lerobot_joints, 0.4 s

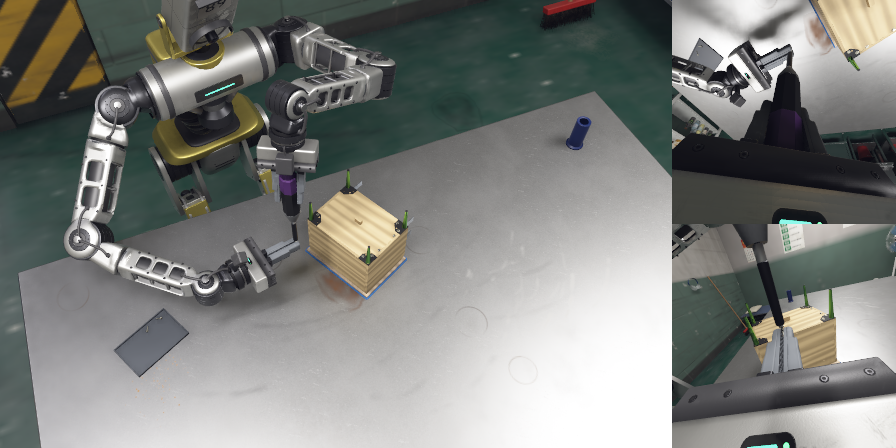R joints 49 40 -63 88 -28 50 -93, 462 -17 952, -1 100 -1, 100 1 -1, 2. L joints 104 13 -69 83 91 -101 34, 467 -14 1137, 24 -18 -95, 62 78 1, 34. Torso joints 377. Base. Camera 1176 -326 2148, -49 29 -82, 52 85 -1
{"right_j1.pos": 49.0, "right_j2.pos": 40.1, "right_j3.pos": -62.9, "right_j4.pos": 87.6, "right_j5.pos": -27.7, "right_j6.pos": 49.6, "right_j7.pos": -93.4, "right_grip.pos": 2, "left_j1.pos": 104.0, "left_j2.pos": 12.9, "left_j3.pos": -68.7, "left_j4.pos": 83.5, "left_j5.pos": 91.0, "left_j6.pos": -100.8, "left_j7.pos": 33.9, "left_grip.pos": 31, "t1.pos": 376.9, "forward.pos": 0.0, "left.pos": 0.0, "turn_left.pos": 0.0}

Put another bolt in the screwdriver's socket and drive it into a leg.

{"right_j1.pos": 49.7, "right_j2.pos": 40.5, "right_j3.pos": -62.7, "right_j4.pos": 88.6, "right_j5.pos": -27.6, "right_j6.pos": 49.2, "right_j7.pos": -92.5, "right_grip.pos": 4, "left_j1.pos": 104.1, "left_j2.pos": 12.8, "left_j3.pos": -68.7, "left_j4.pos": 83.4, "left_j5.pos": 91.1, "left_j6.pos": -100.9, "left_j7.pos": 33.9, "left_grip.pos": 21, "t1.pos": 377.0, "forward.pos": -0.1, "left.pos": 0.0, "turn_left.pos": 0.0}
